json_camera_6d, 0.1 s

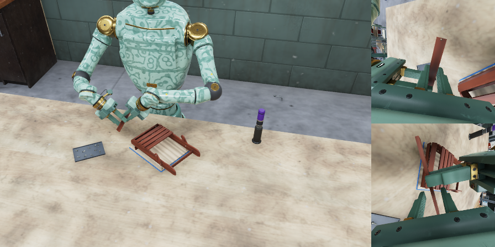R -311 -8 1669, 69 64 33, 69 -44 -58, 36. L -294 -31 1694, -68 45 58, 70 64 33, 18. Base. Camera 1214, 0 -76 -65
{"right": {"position": [-0.311, -0.008, 1.669], "rotation": [0.228, -0.631, 0.741, 0.686, -0.436, -0.583], "gripper": 0.036}, "left": {"position": [-0.294, -0.031, 1.694], "rotation": [0.221, -0.629, 0.746, 0.696, 0.637, 0.331], "gripper": 0.018}, "base": [0.000, 0.000, 0.000]}

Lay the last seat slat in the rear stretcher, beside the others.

{"right": {"position": [-0.325, -0.019, 1.663], "rotation": [0.229, -0.630, 0.742, 0.689, -0.434, -0.581], "gripper": 0.036}, "left": {"position": [-0.292, -0.031, 1.694], "rotation": [0.221, -0.628, 0.746, 0.696, 0.638, 0.331], "gripper": 0.013}, "base": [0.000, 0.000, 0.000]}
